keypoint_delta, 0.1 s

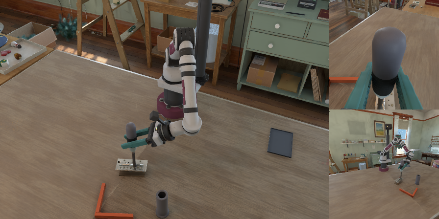R -138 763 690, -90 43 10, 12 1 99, 34. Camera 1718, -1 67 75, 100 1 0

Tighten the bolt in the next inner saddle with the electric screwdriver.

R492496495508508535500506468
